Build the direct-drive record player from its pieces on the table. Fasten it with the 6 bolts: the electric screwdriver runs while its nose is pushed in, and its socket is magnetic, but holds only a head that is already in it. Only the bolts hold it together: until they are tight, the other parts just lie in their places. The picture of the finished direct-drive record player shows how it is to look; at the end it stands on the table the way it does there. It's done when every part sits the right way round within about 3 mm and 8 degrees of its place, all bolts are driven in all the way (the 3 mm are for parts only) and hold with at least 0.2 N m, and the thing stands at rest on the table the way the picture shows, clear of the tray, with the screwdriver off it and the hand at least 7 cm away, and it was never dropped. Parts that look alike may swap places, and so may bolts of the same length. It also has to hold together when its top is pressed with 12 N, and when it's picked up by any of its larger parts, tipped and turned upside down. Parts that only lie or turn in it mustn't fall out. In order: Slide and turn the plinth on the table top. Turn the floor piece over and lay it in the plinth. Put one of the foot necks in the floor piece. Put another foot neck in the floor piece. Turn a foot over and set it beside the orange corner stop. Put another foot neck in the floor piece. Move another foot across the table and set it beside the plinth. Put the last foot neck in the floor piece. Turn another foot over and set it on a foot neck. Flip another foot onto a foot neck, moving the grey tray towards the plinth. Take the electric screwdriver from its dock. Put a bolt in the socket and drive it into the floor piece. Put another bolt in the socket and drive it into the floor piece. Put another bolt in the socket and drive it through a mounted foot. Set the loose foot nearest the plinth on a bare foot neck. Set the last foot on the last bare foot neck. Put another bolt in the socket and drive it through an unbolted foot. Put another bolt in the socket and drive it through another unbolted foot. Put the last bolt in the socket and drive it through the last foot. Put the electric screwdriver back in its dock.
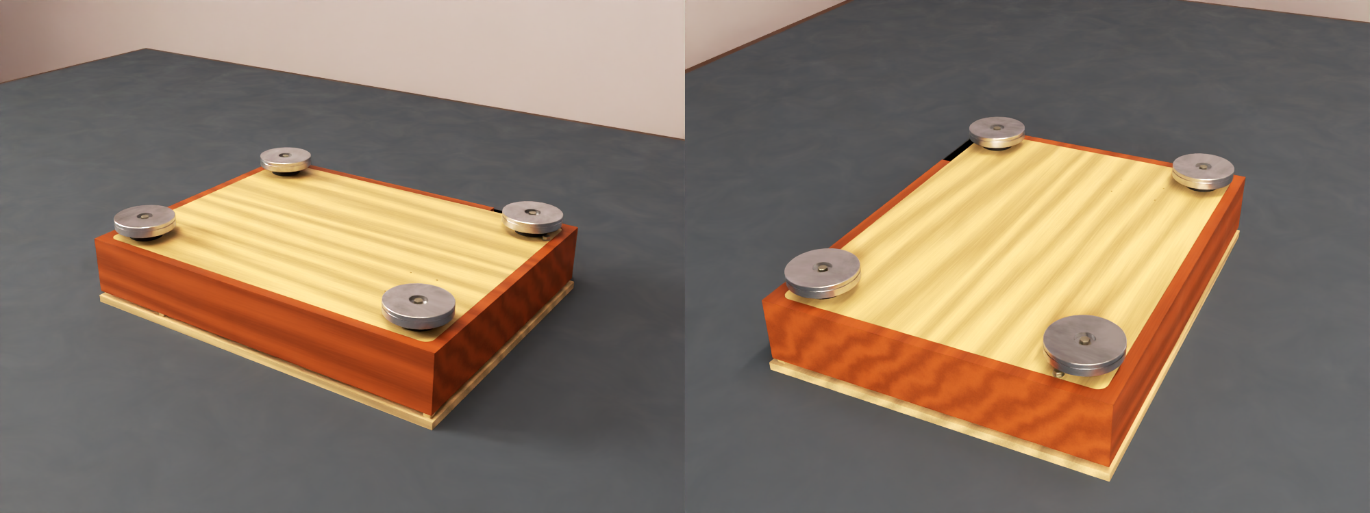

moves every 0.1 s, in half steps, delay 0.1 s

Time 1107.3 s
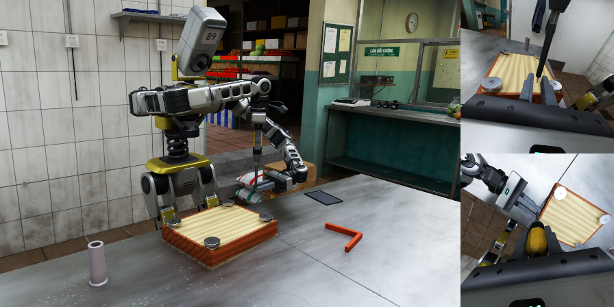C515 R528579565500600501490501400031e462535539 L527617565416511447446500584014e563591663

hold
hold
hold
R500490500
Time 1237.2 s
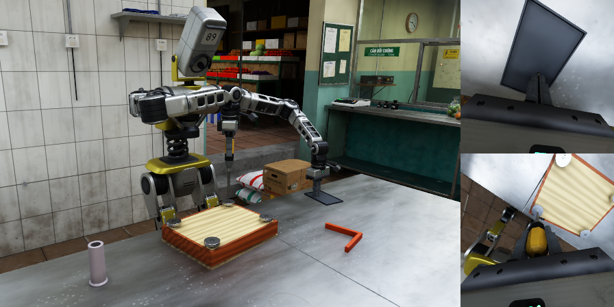C515 R503587570500600501490501401031e444541529 L602649634500600500424500435002e575560692

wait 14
R511492498 L496488498
R532480493 L489462491
R554466490 L481444479500512500500
R567458489 L470450470500536500500
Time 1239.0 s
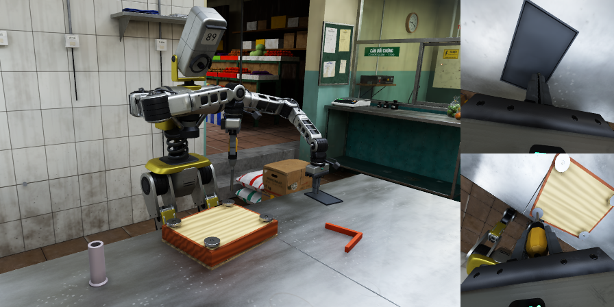C515 R510583568500600501490501401031e449539531 L600642632500600500422500438002e575558693

R568460490 L462464461499556498500
R561466490 L451476453496564498500
R548474489 L445482448492564498500
R533480492 L444486446489564498500
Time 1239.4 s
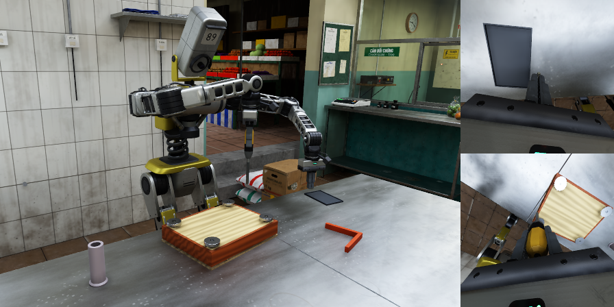C515 R523576566500600501490501401031e459535537 L590636622501600497402500479002e575558691

R519488497 L445488443486564500500
R509494499 L445490440482564502500
L439488438477562506500
L433486437472560509500e503502483
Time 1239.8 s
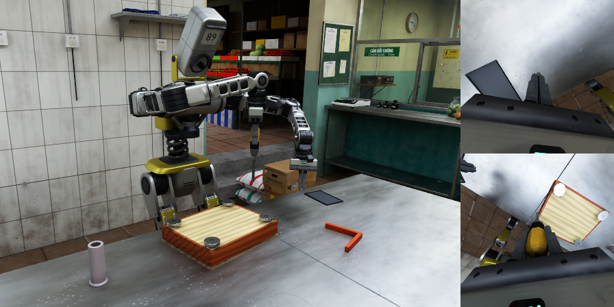C515 R526574566500600501490501401031e460534538 L577634609495599484404500527002e576559687

L428484433468556514500
L426482429465552519500
L423482429462548526500
L422478427461544531500
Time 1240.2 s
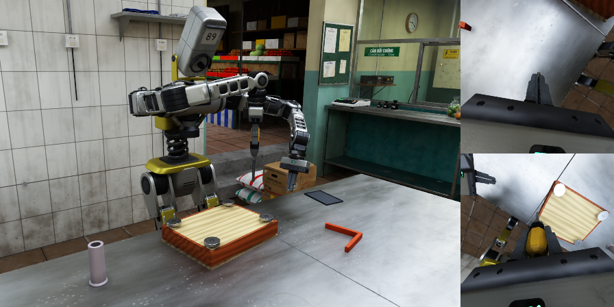C515 R526574566500600501490501401031e460534538 L561630594472590466422499563002e576562683

L422476427460538537500
L423474429459532542500
L425472432459524547500
L426470434461518550500
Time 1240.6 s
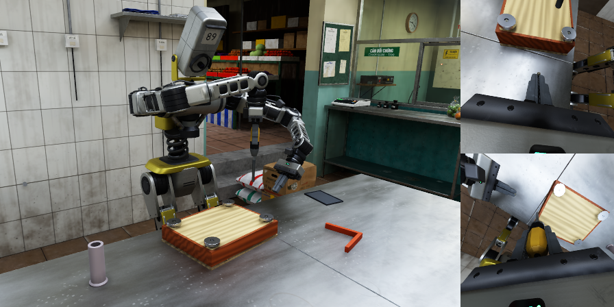C515 R526574566500600501490501401031e460534538 L544624579437563454440499580002e574572674

L433472439463514552500
L438474448464510551500
L450478459470506542500
L464484469478502532500
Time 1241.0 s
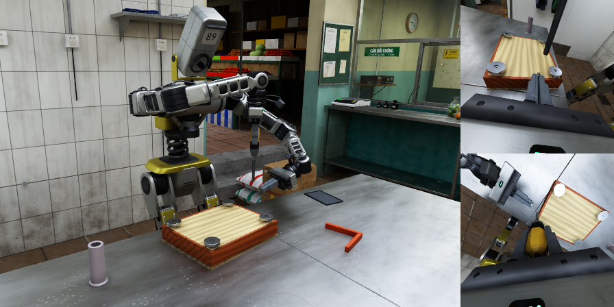C515 R526574566500600501490501401031e460534538 L530619567417523448447500585002e566587664

L478490481487500521500
L491498494494500509500
hold
L500500500500500500500
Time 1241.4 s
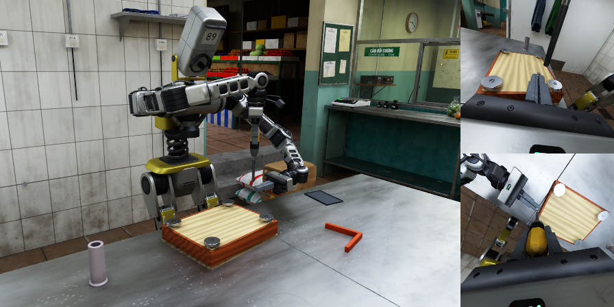C515 R526574566500600501490501401031e460534538 L528618565416511447447500585002e563591662

hold
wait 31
R503502498
R509508496
R512512497
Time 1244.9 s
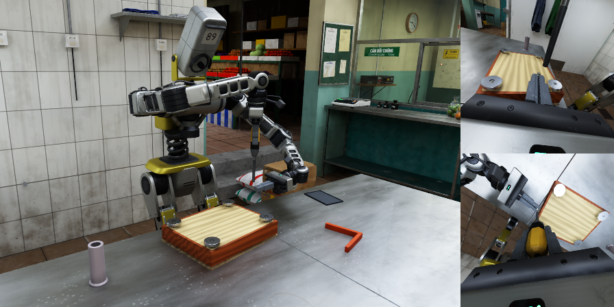C515 R526575565500600501490501400031e461534538 L528618565416512447447500585002e563591662

R512512497
R508508497
hold
hold
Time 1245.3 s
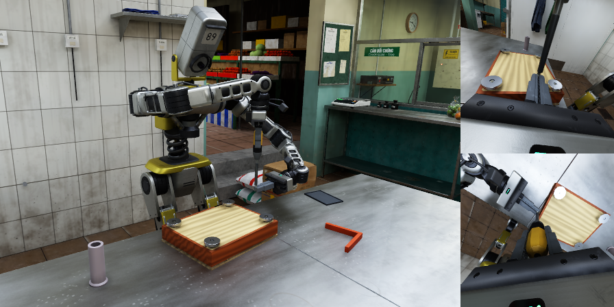C515 R528577565500600501490501401031e462535539 L528618565416512447447500585002e563591662

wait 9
R502500499
hold
R500502500
R500504500
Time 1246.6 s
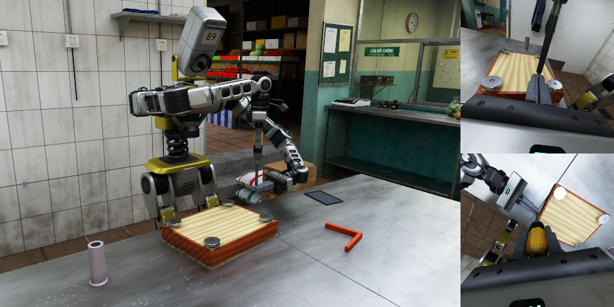C515 R528578564500600501490501401031e462535539 L528618565416512447447500585002e563591662

R500504500
R500504500
R500504500
R499506498
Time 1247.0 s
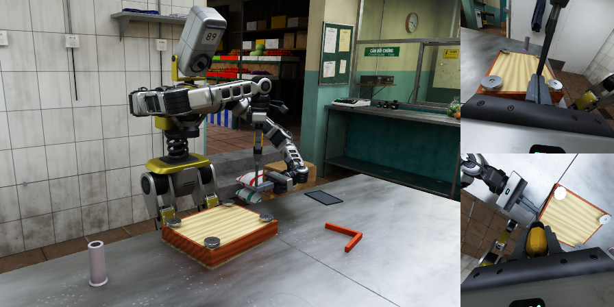C515 R528579564500600501490501401031e462536539 L528618565416512447447500585002e563591662

R499506498
R500506500
R500506500 L500494500
hold
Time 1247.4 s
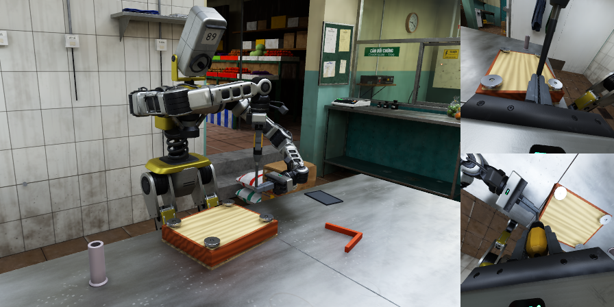C515 R529579564500600501490501401031e462536539 L528618565416512447447500585002e563591662

hold
hold
R500500500
R499496498
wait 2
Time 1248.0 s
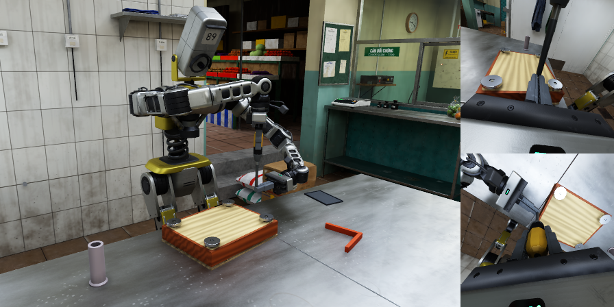C515 R528578564500600501490501401031e462536539 L528618565416512447447500585002e563591662

R500502500
hold
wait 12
L500498500500500500515
L500498500500500500512
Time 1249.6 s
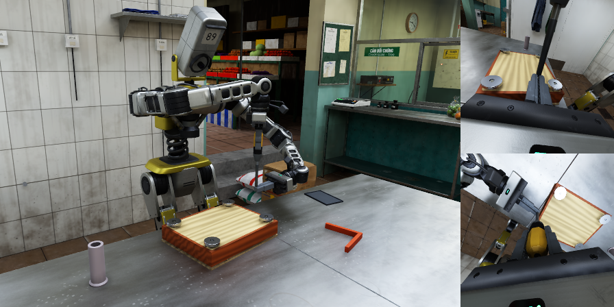C515 R528579564500600501490501401031e462536539 L528618564416512447447500585007e563591662

hold
hold
hold
hold
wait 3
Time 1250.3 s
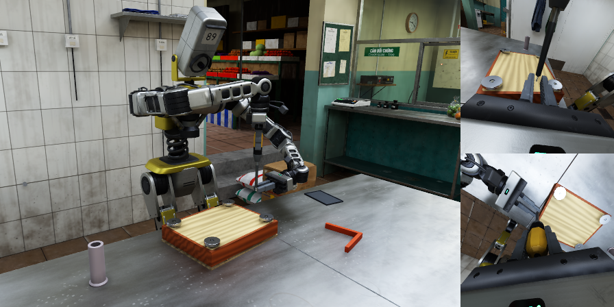C515 R528579564500600501490501401031e462536539 L528618565416512447447500585014e563591662

R498490501
R498478501
R500470500
R502466499
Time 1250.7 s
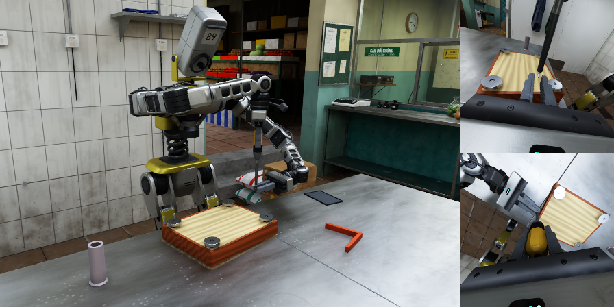C515 R528575564500600501490501401031e462534539 L528618565416512447447500585014e563591662

R500474500
hold
hold
hold
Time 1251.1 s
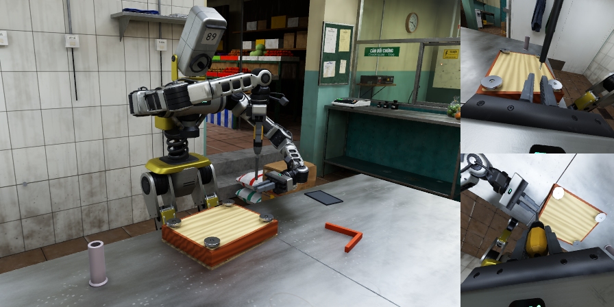C515 R528572564500600501490501401031e462532540 L528618565416512447447500585014e563591662

hold
hold
hold
hold
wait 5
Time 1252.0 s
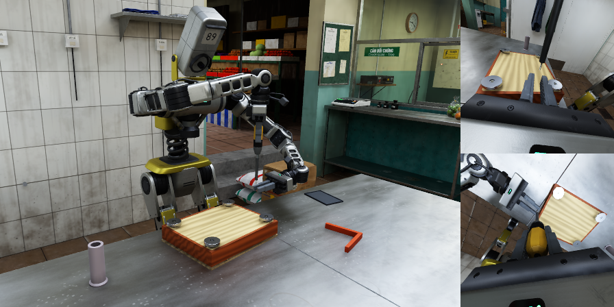C515 R528572564500600501490501401031e462532540 L528618565416512447447500585014e563591662

hold
hold
hold
hold
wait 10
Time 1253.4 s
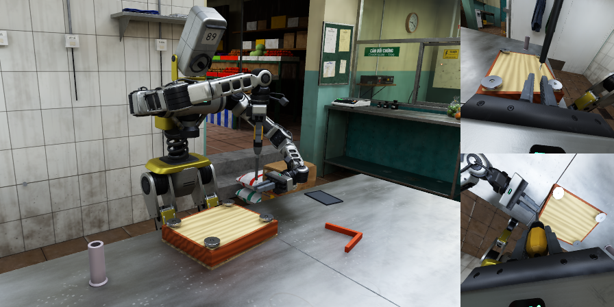C515 R528572564500600501490501401031e462532540 L528618565416512447447500585014e563591662

hold
hold
hold
hold
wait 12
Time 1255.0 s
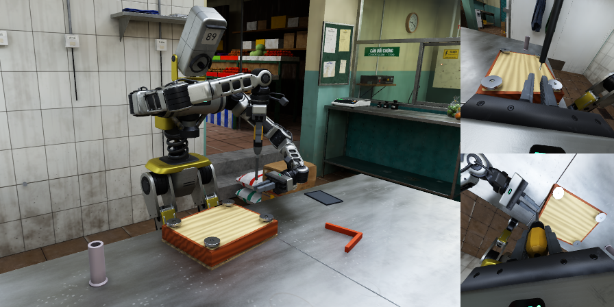C515 R528572564500600501490501401031e462532540 L528618565416512447447500585014e563591662

hold
hold
hold
hold
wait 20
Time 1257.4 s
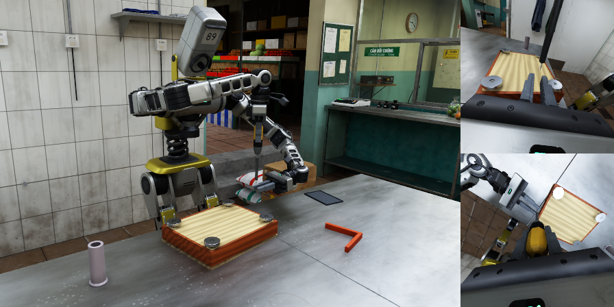C515 R528572564500600501490501401031e462532540 L528618565416512447447500585014e563591662

hold
hold
hold
hold
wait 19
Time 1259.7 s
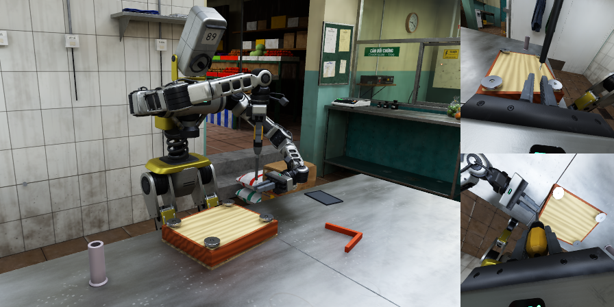C515 R528572564500600501490501401031e462532540 L528618565416512447447500585014e563591662

hold
hold
hold
hold
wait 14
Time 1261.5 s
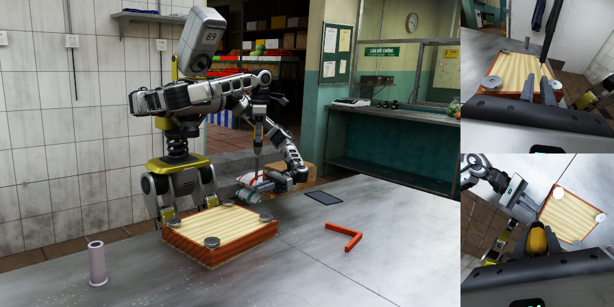C515 R528572564500600501490501401031e462532540 L528618565416512447447500585014e563591662

hold
R499498498 L502500503
R488502479498496501500 L521496517
R473508453498492501500 L543492531504500495500
R460512430500490500500 L554496541517496474500e538448542
R453512416500490500500 L556500544530492455500
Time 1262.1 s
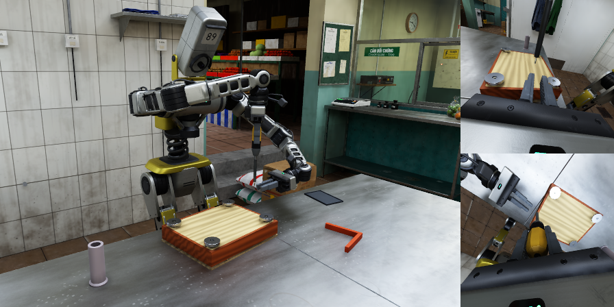C515 R525574557500600500494500400031e456534535 L534617569417517447447500584014e568585668

R451514413500488500500 L560496546537484448500
R455514415500488500500 L563492547539474450500
R455514415500488500500 L561490543539464457500
R453512413500488500500 L556490540537456465500
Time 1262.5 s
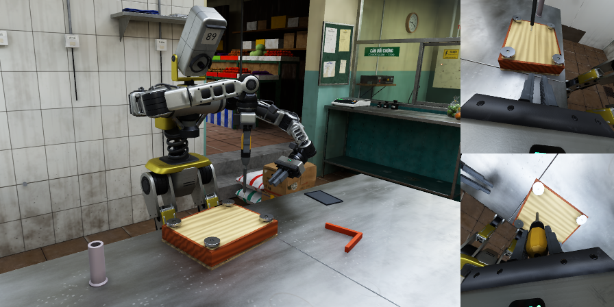C515 R514577539500600500503500400031e443537529 L547616579439559447434500575014e576567680

R452514412500488500500 L553488536533448473500
R452514412500488500500 L551488536528440481500
R452516414498488501500 L550488534524436489500
R449516414498488501500 L547486531520434494500
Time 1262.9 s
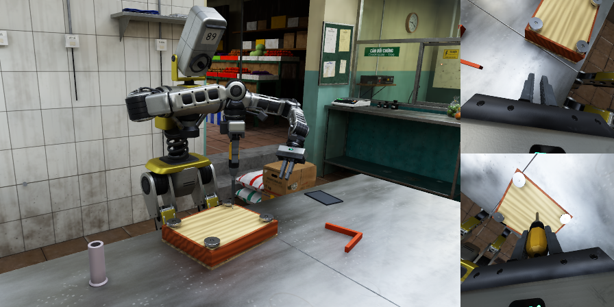C515 R504580519500600500512500401031e432539526 L559613587475580446409500542014e576557689

R452518414500488500500 L543486529515432497500
R455518415500488500500 L539488529512430499500
R457518423500490500500 L536488529507430500500
R464520433500490500500 L532490526504434499500
